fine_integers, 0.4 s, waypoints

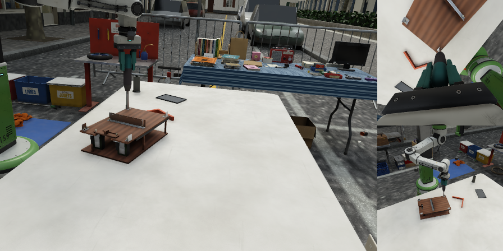R 670 -131 1017, 0 1 -100, -80 -60 0, 33. Base. Camera 1051 -1332 1266, -9 93 -36, 99 13 7
67048,-13056,101670,-28052,14056,65,3298,0,0,0

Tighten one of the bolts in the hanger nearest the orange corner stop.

66995,-13072,101421,-28036,14057,136,0,-3,-36,0
